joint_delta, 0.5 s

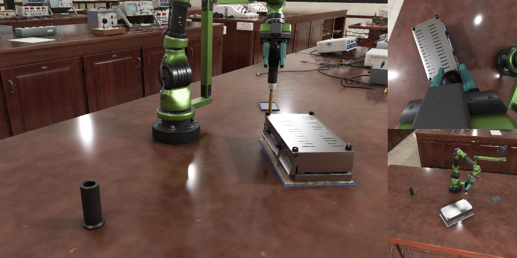R joints 13 1 62 108 -61 101 85, 279 154 268, 26 -44 -86, -87 -50 -1, 39. Camera 789 -906 479, -58 74 -35, 79 62 0

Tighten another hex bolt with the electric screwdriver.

R500500500499499502499490
